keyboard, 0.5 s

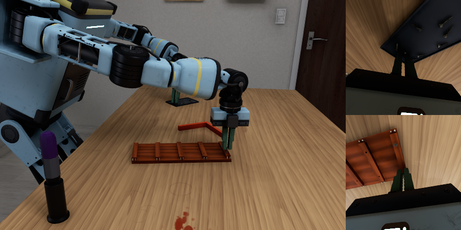R 178 389 850, -1 100 0, 100 1 5, 6. L 15 413 1437, -12 94 -32, 93 -1 -38, 9. Base. Camera 431, 0 32 95, 100 -1 0

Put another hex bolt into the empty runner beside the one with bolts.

R> a1 f2 x6
